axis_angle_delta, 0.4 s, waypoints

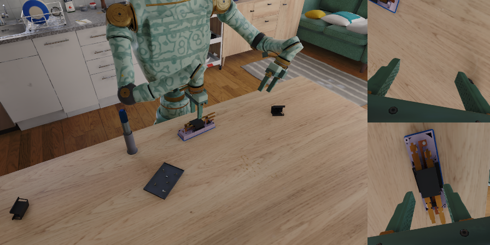R 351 -40 866, -1 0 -100, -100 -8 1, 45. L 405 298 915, -4 -48 -88, -27 85 -46, 87. Base. Camera 1122 -447 1517, -71 31 -63, 44 90 -5

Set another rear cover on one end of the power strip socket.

right position: 0.0 0.0 0.0
left position: 1.7 3.9 -1.7; rotation: 0.53 -0.32 -0.79 25.2
